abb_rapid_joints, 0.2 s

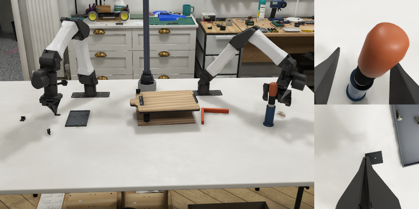R joints -23 10 110 52 89 -15, 332 -428 45, 14 -4 -99, 14 99 -3, 1. L joints -57 35 87 63 24 84, 422 538 136, 74 -53 -41, -58 -81 0, 75. Camera 1876 -40 835, -90 5 -44, 5 100 0
T_ROB_R: MoveAbsJ [-23.3,9.9,110.3,51.6,89.2,-15.5], vmax, fine, tool0;
T_ROB_R: g_MoveTo 1.4;
T_ROB_L: MoveAbsJ [-57.0,35.4,87.2,63.1,24.4,84.0], vmax, fine, tool0;
T_ROB_L: g_MoveTo 74.7;

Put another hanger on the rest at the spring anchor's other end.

T_ROB_R: MoveAbsJ [-17.4,6.4,112.3,48.8,88.1,-7.6], vmax, fine, tool0;
T_ROB_R: g_MoveTo 0.0;
T_ROB_L: MoveAbsJ [-59.1,35.4,87.2,63.1,24.4,84.0], vmax, fine, tool0;
